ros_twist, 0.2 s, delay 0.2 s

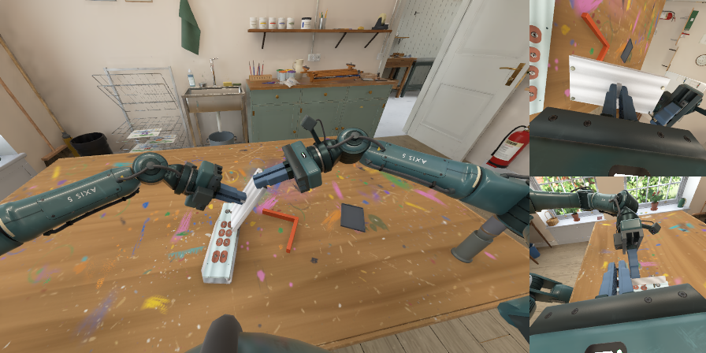R 435 -63 1029, 1 95 -32, 99 3 11, 6. L 473 -17 951, 0 -85 -53, 0 -53 85, 6. Base. Camera 115 -16 1281, 79 -15 -60, -18 -98 0

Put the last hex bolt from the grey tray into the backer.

right_twist: {linear: {x: 0.006, y: -0.006, z: -0.007}, angular: {x: 0.00, y: 0.00, z: 0.00}}
right_gripper: {position: 0.000}
left_twist: {linear: {x: 0.000, y: 0.000, z: 0.000}, angular: {x: 0.00, y: 0.00, z: 0.00}}
left_gripper: {position: 0.000}
cmd_vel: {linear: {x: 0.000, y: 0.000}, angular: {z: 0.00}}
